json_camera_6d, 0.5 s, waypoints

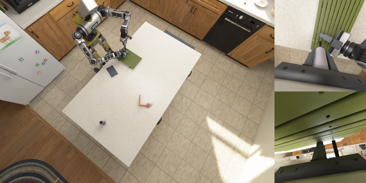R -128 -527 1538, 57 -37 73, -69 -69 19, 0. L -154 -593 1416, -4 30 95, -58 77 -26, 34. Base. Camera 1364, 4 -30 -95
{"right": {"position": [-0.128, -0.527, 1.538], "rotation": [-0.439, 0.618, 0.652, -0.695, -0.694, 0.190], "gripper": 0.000}, "left": {"position": [-0.154, -0.593, 1.416], "rotation": [0.811, 0.566, -0.147, -0.584, 0.768, -0.265], "gripper": 0.034}, "base": [0.000, 0.000, 0.000]}

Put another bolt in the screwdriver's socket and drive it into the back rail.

{"right": {"position": [-0.129, -0.526, 1.539], "rotation": [-0.445, 0.620, 0.647, -0.695, -0.695, 0.188], "gripper": 0.000}, "left": {"position": [-0.154, -0.594, 1.411], "rotation": [0.811, 0.567, -0.146, -0.584, 0.767, -0.264], "gripper": 0.024}, "base": [0.000, 0.000, 0.000]}
